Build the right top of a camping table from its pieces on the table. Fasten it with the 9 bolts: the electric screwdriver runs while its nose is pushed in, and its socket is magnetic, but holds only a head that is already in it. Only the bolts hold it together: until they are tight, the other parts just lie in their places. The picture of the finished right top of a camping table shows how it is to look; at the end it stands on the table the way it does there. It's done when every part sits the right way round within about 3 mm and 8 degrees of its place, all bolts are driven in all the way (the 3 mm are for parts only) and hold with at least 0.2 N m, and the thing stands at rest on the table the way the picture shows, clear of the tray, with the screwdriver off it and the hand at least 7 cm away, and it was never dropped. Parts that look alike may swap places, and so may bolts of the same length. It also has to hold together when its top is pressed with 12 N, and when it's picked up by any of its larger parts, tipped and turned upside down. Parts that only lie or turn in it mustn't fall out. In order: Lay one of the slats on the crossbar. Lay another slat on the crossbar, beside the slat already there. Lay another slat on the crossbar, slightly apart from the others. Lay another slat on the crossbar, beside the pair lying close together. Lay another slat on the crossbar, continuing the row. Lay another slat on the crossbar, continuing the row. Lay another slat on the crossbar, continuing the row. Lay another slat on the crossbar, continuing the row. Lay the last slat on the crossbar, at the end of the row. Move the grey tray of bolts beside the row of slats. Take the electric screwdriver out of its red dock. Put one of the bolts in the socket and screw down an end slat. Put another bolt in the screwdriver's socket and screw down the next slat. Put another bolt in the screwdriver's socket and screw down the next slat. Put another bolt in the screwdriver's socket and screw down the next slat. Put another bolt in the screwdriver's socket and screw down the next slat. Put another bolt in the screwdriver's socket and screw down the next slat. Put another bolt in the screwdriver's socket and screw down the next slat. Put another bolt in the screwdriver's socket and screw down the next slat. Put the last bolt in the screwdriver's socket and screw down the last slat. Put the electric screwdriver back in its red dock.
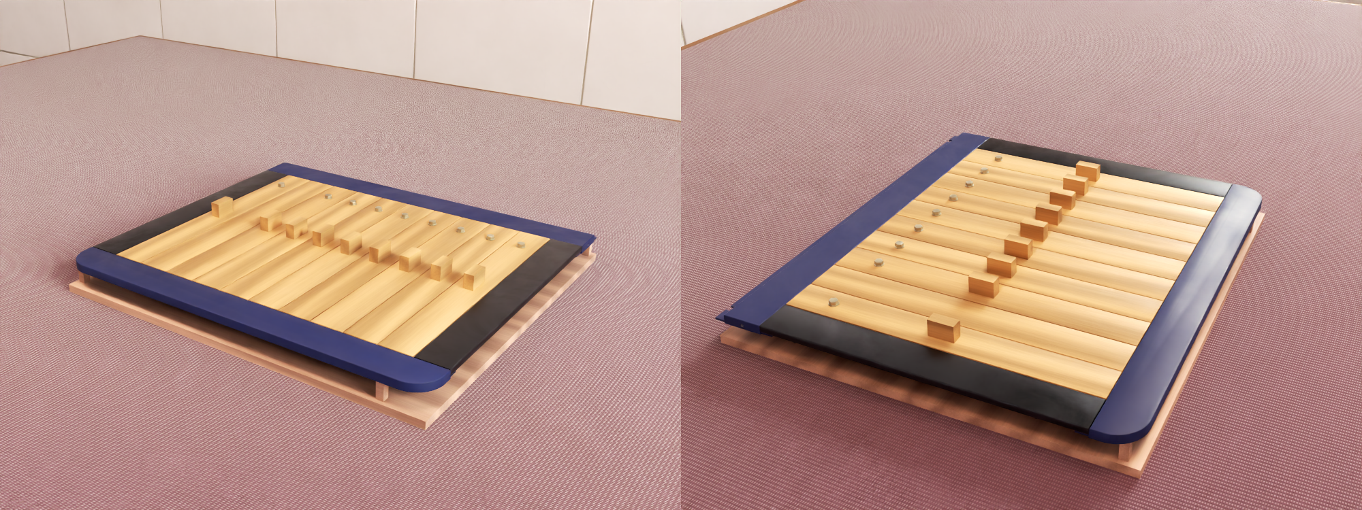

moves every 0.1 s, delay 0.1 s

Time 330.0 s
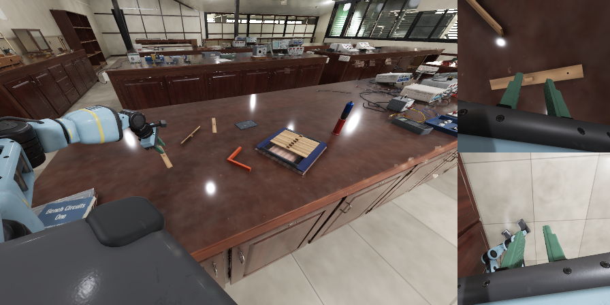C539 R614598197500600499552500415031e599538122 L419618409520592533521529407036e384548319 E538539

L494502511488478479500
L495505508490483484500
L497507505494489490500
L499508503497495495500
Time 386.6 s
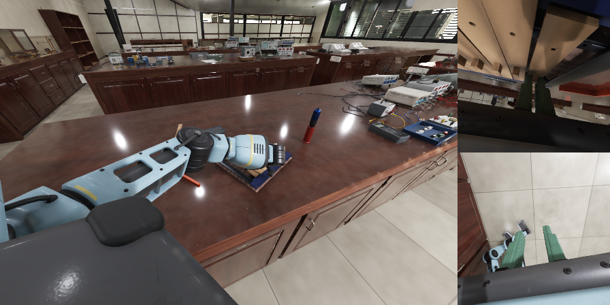C539 R614596197500600500552500415031e596515127 L515625391446563556428500431007e478562334 E538539

L502501498
L501502498499500499500
L500503499
L500503500499500499500
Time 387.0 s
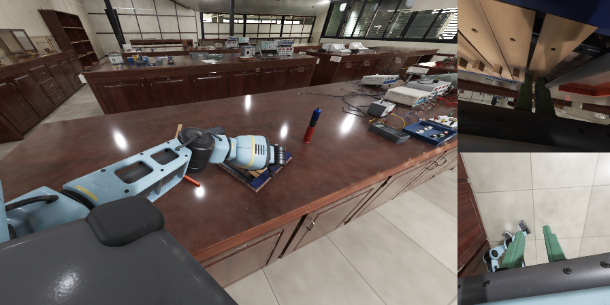C539 R614596197500600500552500415031e596515127 L516625390446563556428500431007e478563334 E538539

L500503501
L500502501500500500500
L500502502
L500502503
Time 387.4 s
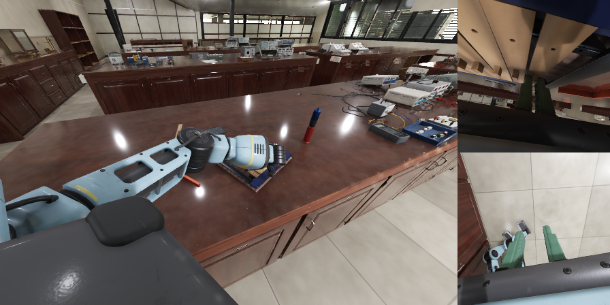C539 R614596197500600500552500415031e597515127 L516625391447564555428500431007e478563334 E538539

hold
L500502502
hold
L500502502
hold
L500502502
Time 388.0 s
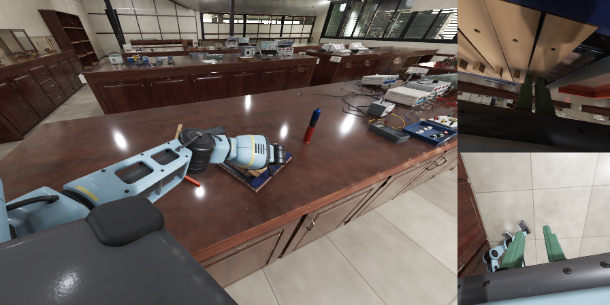C539 R614596197500600500552500415031e597515127 L516625391446564555428500430007e479563334 E538539

hold
hold
hold
hold
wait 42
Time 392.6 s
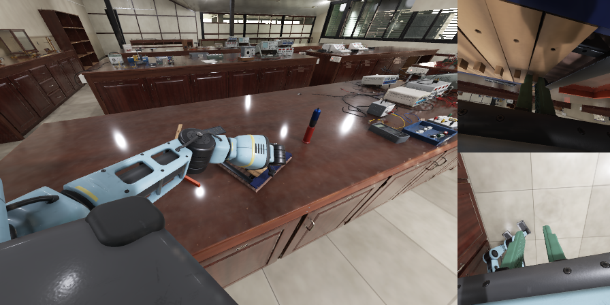C539 R614596197500600500552500415031e597515127 L516625391447564555428500431007e479563334 E538539

hold
hold
hold
hold
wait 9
